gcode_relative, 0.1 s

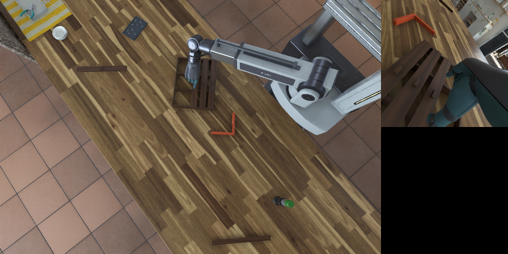R 371 -433 87, 0 -2 -100, 71 70 -2, 56, tips 15 -3 122, 15 99 120, 6 36 87, -9 32 78, -18 32 70. Base. Camera 726 7 1434, -12 -17 -98, -78 62 -2

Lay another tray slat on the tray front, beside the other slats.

G91 G1 X6.7 Y11.7 Z6.0 A0.1 B0.2 C0.2 S42.6
M100 (thumb) 0.0 3.6 0.0
M100 (index) 0.0 -2.6 0.3
